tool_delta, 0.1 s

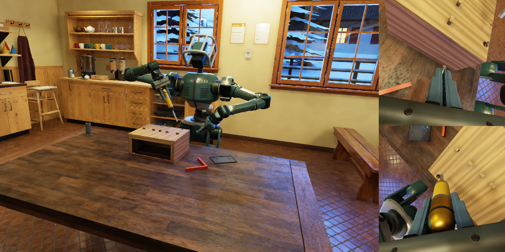R -135 247 1547, 43 90 -4, -74 33 -58, 31. L 81 430 1416, -62 71 33, 15 -31 94, 2. Base. Camera 1369, 1 27 96, 100 -5 0

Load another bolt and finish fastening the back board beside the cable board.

R543489497495506499469 L526501500496511535499 B500500500
